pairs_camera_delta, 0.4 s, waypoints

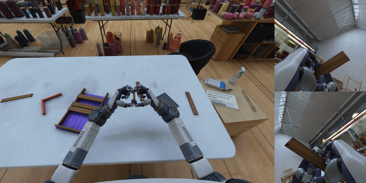R -24 24 583, -100 4 -4, -4 -100 1, 21, tips 17 21 106, 17 72 107, 6 44 67, -10 42 57, -22 42 53. L -10 23 565, 100 -4 -2, 4 100 -1, 15, tips 17 -26 107, 17 -67 108, 6 -45 63, -10 -43 56, -22 -42 51. Base. Head -3 49. Camera 683, 0 -65 -76

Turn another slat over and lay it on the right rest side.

R: position x=+49 y=-1 z=+1 grip=+4 thumb thumb_x=-1 thumb_y=-3 thumb_z=+0 index index_x=+0 index_y=+4 index_z=+0 middle middle_x=+0 middle_y=+0 middle_z=+7 ring ring_x=+0 ring_y=-2 ring_z=+8 little little_x=+1 little_y=-2 little_z=+7 | L: position x=+0 y=+0 z=+0 grip=-15 thumb thumb_x=+1 thumb_y=-8 thumb_z=-4 index index_x=+1 index_y=+10 index_z=-4 middle middle_x=+0 middle_y=+0 middle_z=+0 ring ring_x=+0 ring_y=+0 ring_z=+0 little little_x=+0 little_y=+0 little_z=+0 | base forward=+0 left=+0 turn_left=+0.0
